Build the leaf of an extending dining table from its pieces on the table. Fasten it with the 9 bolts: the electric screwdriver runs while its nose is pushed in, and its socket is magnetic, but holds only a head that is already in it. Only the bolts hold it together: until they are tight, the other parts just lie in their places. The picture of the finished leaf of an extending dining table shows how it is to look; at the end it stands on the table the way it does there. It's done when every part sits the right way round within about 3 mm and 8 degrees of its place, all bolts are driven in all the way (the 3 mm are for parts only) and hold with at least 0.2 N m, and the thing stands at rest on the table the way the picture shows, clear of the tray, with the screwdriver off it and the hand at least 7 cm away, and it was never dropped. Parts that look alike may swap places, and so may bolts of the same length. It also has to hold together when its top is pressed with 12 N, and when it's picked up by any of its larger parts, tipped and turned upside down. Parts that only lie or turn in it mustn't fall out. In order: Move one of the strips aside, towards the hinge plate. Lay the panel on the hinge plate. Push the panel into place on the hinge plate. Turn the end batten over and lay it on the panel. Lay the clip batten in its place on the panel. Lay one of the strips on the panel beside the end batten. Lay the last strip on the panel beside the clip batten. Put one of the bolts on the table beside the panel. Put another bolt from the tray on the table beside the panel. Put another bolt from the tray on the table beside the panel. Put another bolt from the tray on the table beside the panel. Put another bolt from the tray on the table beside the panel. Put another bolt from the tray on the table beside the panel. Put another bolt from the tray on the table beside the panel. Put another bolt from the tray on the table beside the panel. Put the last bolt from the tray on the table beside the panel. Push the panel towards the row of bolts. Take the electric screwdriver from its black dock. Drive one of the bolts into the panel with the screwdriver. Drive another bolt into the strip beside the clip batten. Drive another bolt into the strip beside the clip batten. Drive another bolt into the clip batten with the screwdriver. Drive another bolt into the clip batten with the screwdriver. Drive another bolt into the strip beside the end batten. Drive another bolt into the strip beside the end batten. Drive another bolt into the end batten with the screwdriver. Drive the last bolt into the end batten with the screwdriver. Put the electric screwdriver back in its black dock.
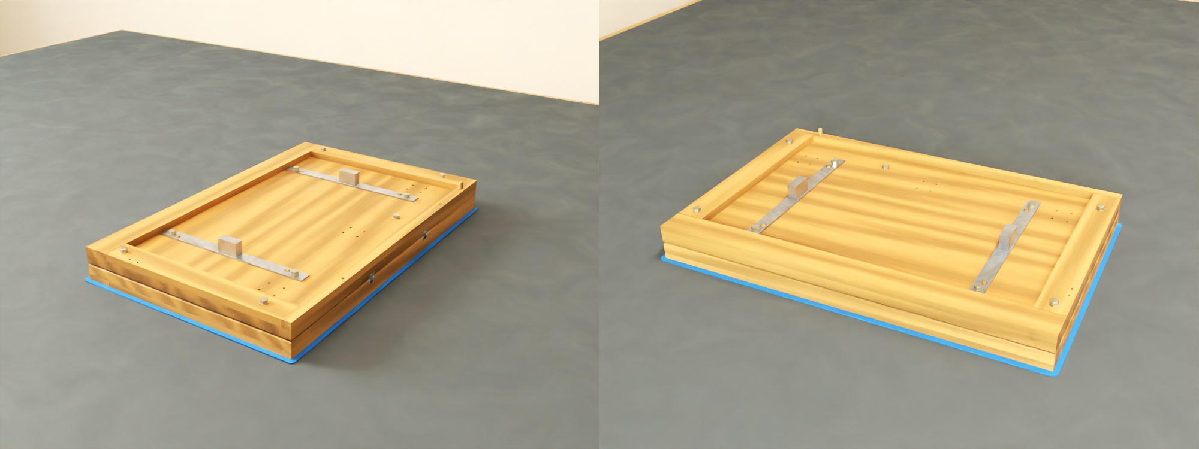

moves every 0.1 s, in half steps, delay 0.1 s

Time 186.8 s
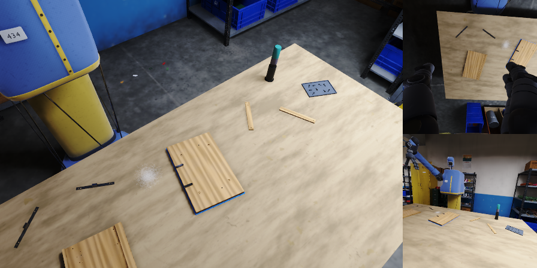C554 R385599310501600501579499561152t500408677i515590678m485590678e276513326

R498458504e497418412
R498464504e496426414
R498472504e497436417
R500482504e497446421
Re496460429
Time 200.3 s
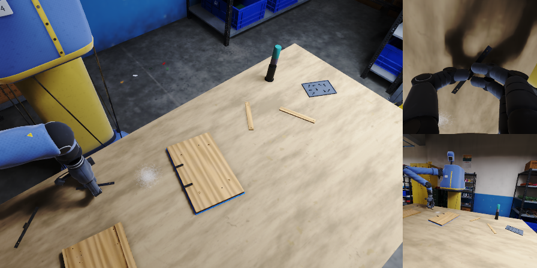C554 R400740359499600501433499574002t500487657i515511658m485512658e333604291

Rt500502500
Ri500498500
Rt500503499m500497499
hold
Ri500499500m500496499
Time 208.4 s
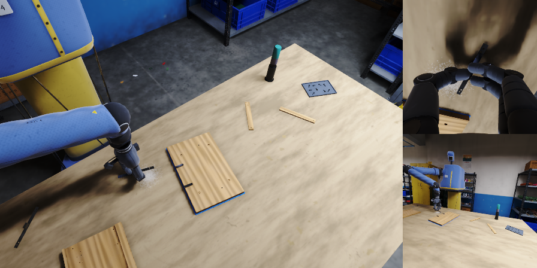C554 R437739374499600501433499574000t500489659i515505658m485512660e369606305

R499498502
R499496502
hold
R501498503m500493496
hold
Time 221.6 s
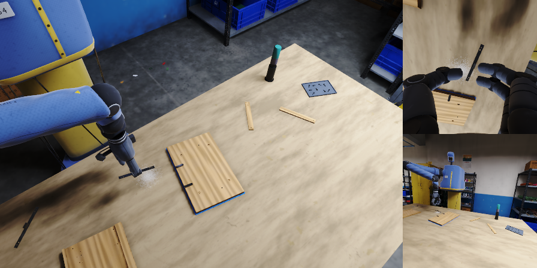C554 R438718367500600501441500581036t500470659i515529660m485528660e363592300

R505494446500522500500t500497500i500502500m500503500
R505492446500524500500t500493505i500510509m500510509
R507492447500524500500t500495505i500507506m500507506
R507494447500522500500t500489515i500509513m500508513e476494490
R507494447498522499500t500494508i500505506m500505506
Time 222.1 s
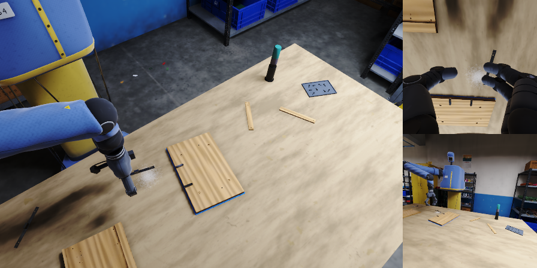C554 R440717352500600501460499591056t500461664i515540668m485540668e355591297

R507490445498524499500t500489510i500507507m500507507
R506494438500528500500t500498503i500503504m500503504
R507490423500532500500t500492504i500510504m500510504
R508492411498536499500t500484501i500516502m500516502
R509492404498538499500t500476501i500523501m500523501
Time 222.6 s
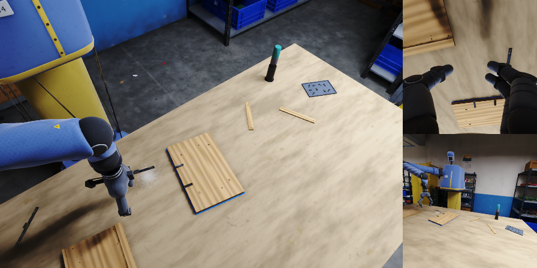C554 R441716336500600502481498598074t500451676i515548677m485548677e349591295

R509492402498540499500t500479500i500522500m500523500e479500494
R512490401497540501500t500484500
R513492399498542499500e496486498
R512498401498542499500e504478502
R513494399498540499500
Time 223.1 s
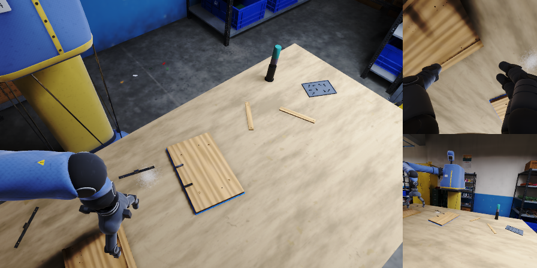C554 R444714310500600502517499599128t500424677i515574678m485575678e344590293

R509498402498540499500t500500499
R505502403498540499500
R506500399498542499500
R508502402498542499500
R509502402496540500500t500500501
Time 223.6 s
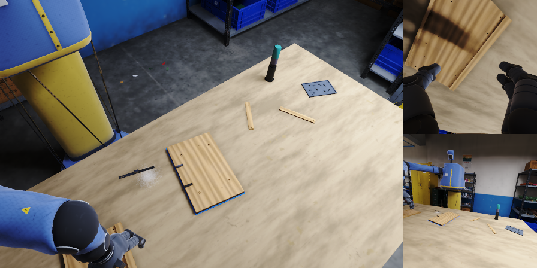C554 R446715283500600502552498585130t500423676i515575678m485575678e345590294

R509502402497540501500
R511508403498540499500e542522513
R510510401496542498500
R510510401496540500500
R509510409497538501500e572538531
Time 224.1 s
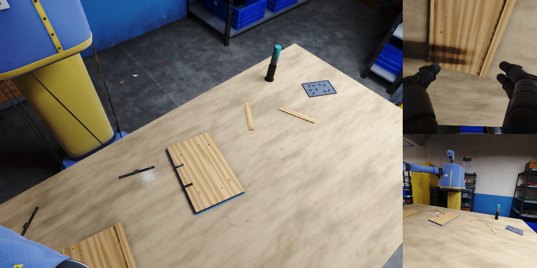C554 R449717253501600501582499557130t500423677i515575678m485576678e357596298

R510526428498532499500
R506530453496522500500
R505524476496510500500
R502520494
R501510503498500499500
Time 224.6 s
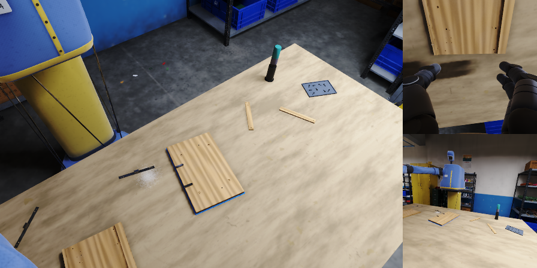C554 R450724238501600501592499539130t500423677i515575678m485576678e369604304

R498500504
hold
hold
hold
hold
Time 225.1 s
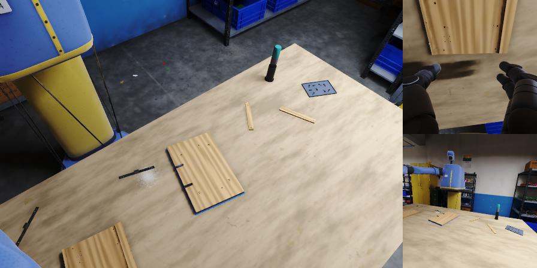C554 R451725238501600500592499539130t500423677i515575678m485576678e369605305

hold
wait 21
R498502506
R498512506
R498526506
R498536506
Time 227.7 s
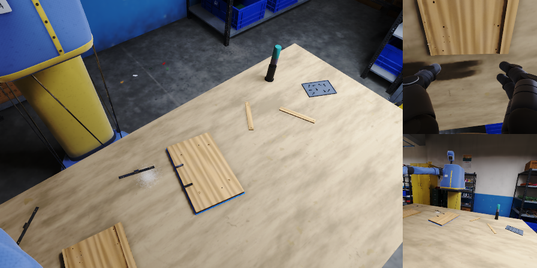C554 R451727238501600500592499539130t500423677i515575678m485576678e370606305

R499538508
R500532506
R498522506
R495512507
hold
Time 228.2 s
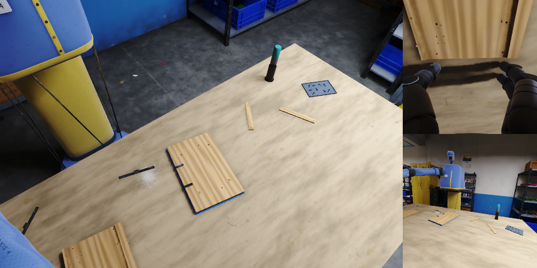C554 R450737238501600500592499539130t500423677i515575678m485576678e373613308

R498498506
hold
hold
hold
hold
R495496507
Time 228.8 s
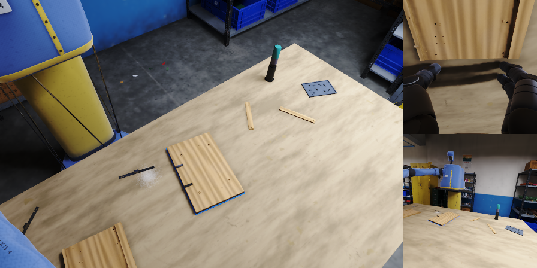C554 R451737238501600500592499539130t500423677i515575678m485576678e373613308

R494496509
R492496514
R487496521
R483498530
R482498538
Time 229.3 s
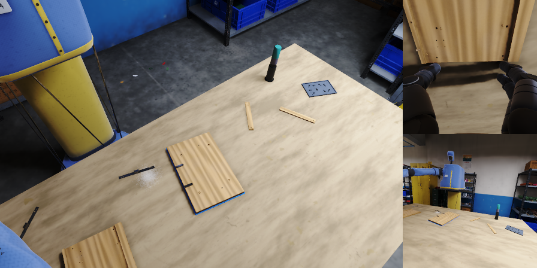C554 R449737240501600500592499539130t500423677i515575678m485576678e369612305

R476500549
R471500555
R468500558
R468498558t500500499
R470496557e457498485
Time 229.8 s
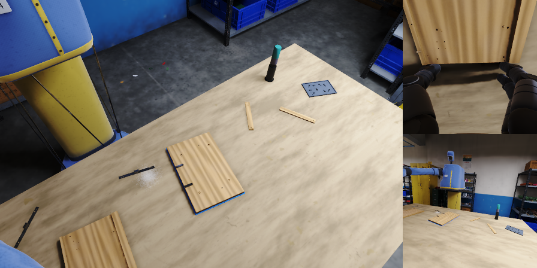C554 R443737251501600499592499539130t500423677i515575678m485576678e352610298

R471496555
R474496554
R471496555i500501500
R472496558
R471498555
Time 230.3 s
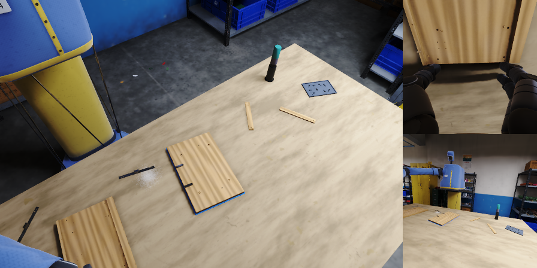C554 R435737266501600499592499539130t500423676i515576678m485576678e336609293

R471500555
R474500554e474502494
R477498556502498501500t500499501i500499500
R479496558502494501500
R480496559502492501500
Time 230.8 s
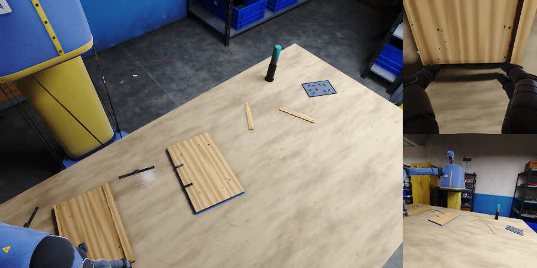C554 R429737279501600500592499539130t500423676i515576678m485576678e329609291

R480498559500492500500
R482498560500492500500
R481496563502490501500
R481496563502490501500t500501500e489500500
R479496558500490500500i500499500
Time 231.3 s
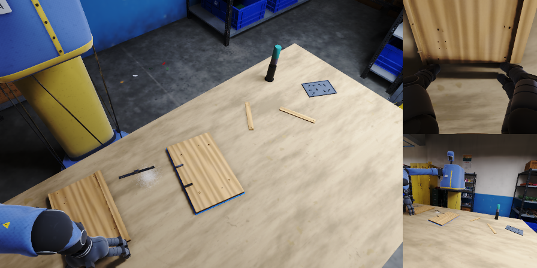C554 R424737294501600500589499546131t500422677i515576678m485576678e323610290

R479496556500492500500
R477500556502492501500
R477498556502492501500t500500499i500499499
R473498556502492501500
R470498553
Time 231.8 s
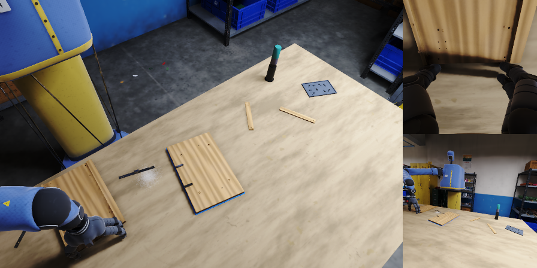C554 R418737308501600500585499552129t500423677i515575678m485576678e320610290

R469498550e484502498
R470498546500498500500i500500501
R473496541i500501501
R476496533
R481498525
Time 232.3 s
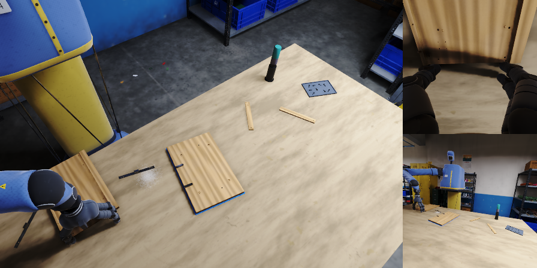C554 R411737320501600500584499554129t500424676i515575678m485576678e315611290

R489498517
R494496510t500499501
hold
hold
R501498503
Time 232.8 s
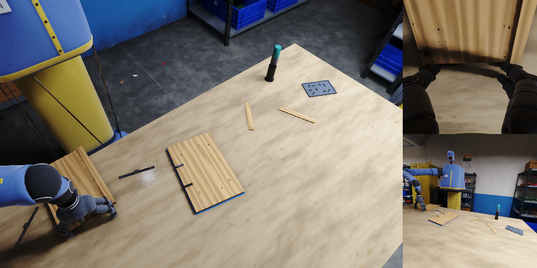C554 R408737324501600500584499554131t500422677i515576678m485576678e313611290

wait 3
R503496499t500500499
R504490495
R505478493
R504466495
R504454500e502466494
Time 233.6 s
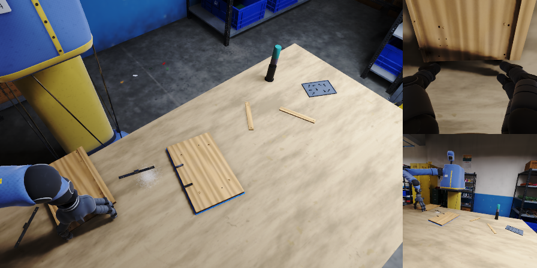C554 R409735322501600500584499554130t500423676i515576678m485576678e313610289

R504452502e509452493
R502460501e509452495
R499476502
hold
hold
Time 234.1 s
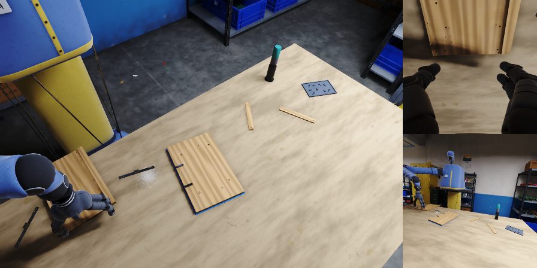C554 R409726322501600500584499554131t500422676i515576678m485576678e314600288

hold
hold
hold
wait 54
R501496503e503494499
R501492503
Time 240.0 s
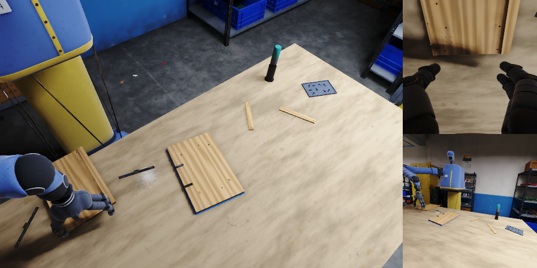C554 R409726322501600500584499554131t500423676i515576678m485576678e314600288

R501488503
R501482503
R499482502
R499480502
R501480503
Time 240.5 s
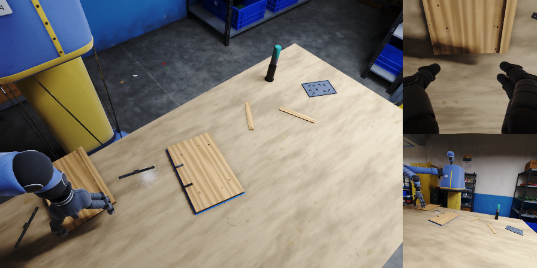C554 R409723322501600500584499554131t500422676i515576678m485576678e314598288

R501486503
R501492503
hold
hold
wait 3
B498504500
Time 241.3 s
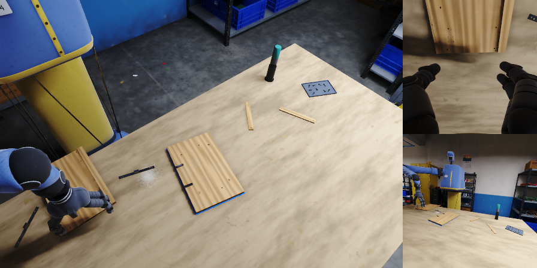C554 R409721322501600500584499554131t500422676i515576678m485576678e314597288

B495511500
B491519500
B487527500
B483535500
B480543499
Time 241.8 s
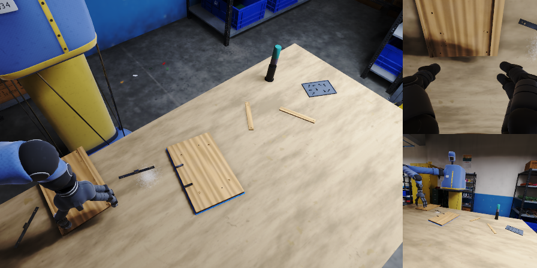C554 R414721331501600500584499554131t500422676i515576678m485576678e320597299

B476550499
B474554500
B472559500
B470563500
B469565500
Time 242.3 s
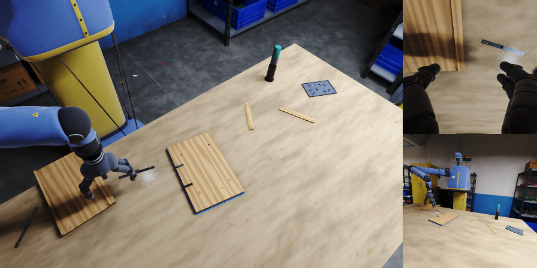C554 R427721358501600500584499554131t500422676i515576678m485576678e334597328

B469564500
B469565499
B470563500
B471561500
B473557500
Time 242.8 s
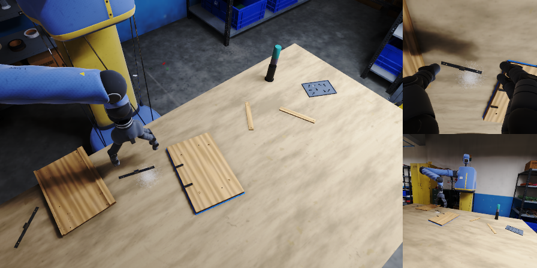C554 R442720388501600500584499554131t500422676i515576678m485576678e347597354

B475552500
B478546500
B481539499
B485532499
B489523500
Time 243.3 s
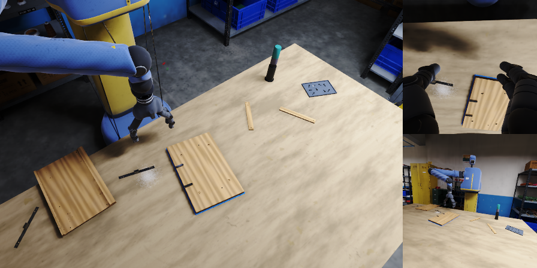C554 R455720414501600500584499554131t500422676i515576678m485576678e359597380

B493515500
hold
hold
hold
hold
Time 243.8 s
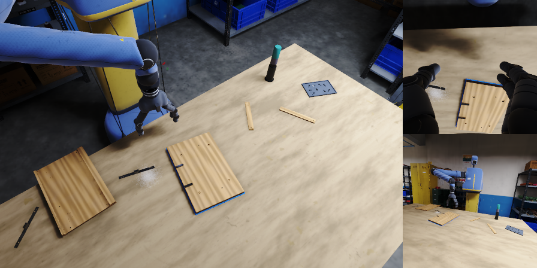C554 R459721420501600500584499554131t500422676i515576678m485576678e363597387

hold
hold
hold
hold
hold
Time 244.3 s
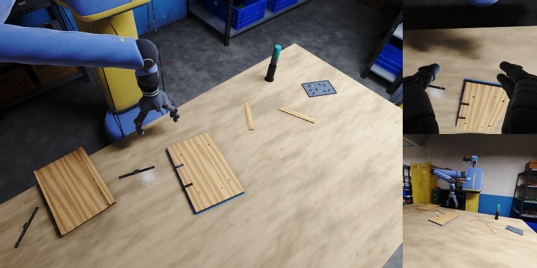C554 R459720421501600500584499554131t500422676i515576678m485576678e363597387

hold
hold
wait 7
R501496503
R501490503
R497482501500498500500
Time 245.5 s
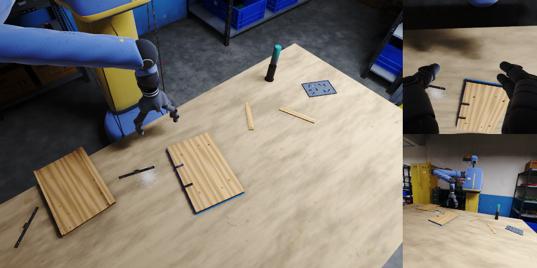C554 R459720420501600500584499554131t500422676i515576678m485576678e363597387

R484472496500492500500
R469468492500486500500e469458496
R447472483500474500500e451442498
R425480476500464500500
R413482471500458500500e409474502
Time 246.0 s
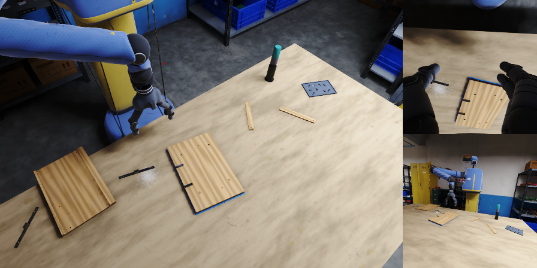C554 R452715418501600500578499563131t500423676i515576678m485576678e357589386

R409486469499456502500
R409490469499456502500
R409496469499456502500
R411492468499456502500e403490517
R412494473499456502500
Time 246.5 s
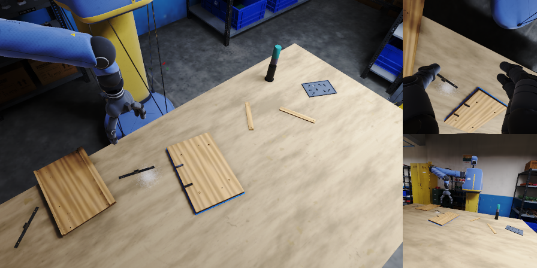C554 R429712410501600500547499588131t500422676i515576678m485576678e331584388

R412496473499456502500e405494522
R410498472499456502500
R410504472500456500500
R410510472500454500500
R409508469499454502500
